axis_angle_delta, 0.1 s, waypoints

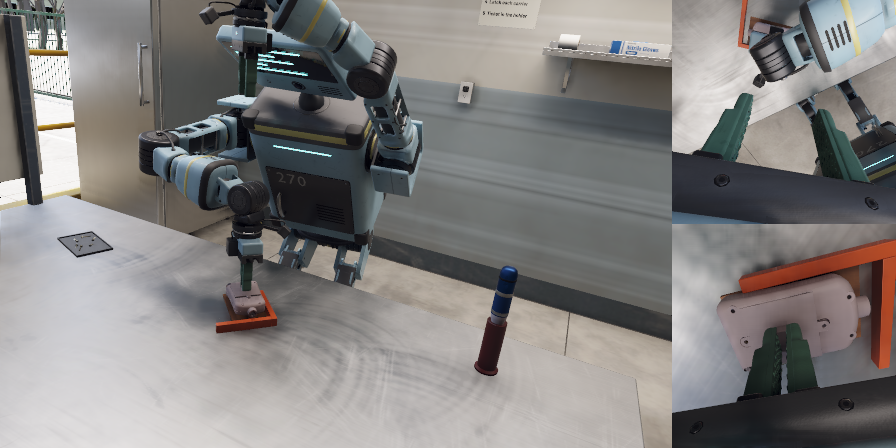R 496 14 55, 5 3 -100, 75 65 6, 7. L 478 -10 492, 0 0 -100, -76 -66 0, 53. Base. Camera 1410 498 603, -90 -28 -35, -33 94 10

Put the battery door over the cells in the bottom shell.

right position: -0.2 -0.1 -0.1; rotation: -0.76 0.65 0.00 1.1; gripper: 0.0
left position: 0.0 0.0 0.0; rotation: 0.34 -0.67 0.66 0.1
base: 0.0 0.0 0.0
